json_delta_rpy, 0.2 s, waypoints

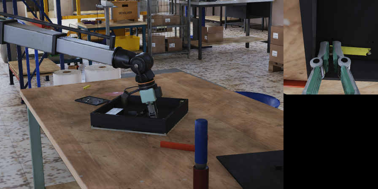R 711 -704 42, 18 -10 -98, 55 84 2, 6. Base. Camera 25 -2271 583, 36 90 -25, 92 -38 -2

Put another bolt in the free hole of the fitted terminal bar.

{"arm": {"position": {"x": 1.1, "y": -0.8, "z": 1.8}, "grip": 0.00}}
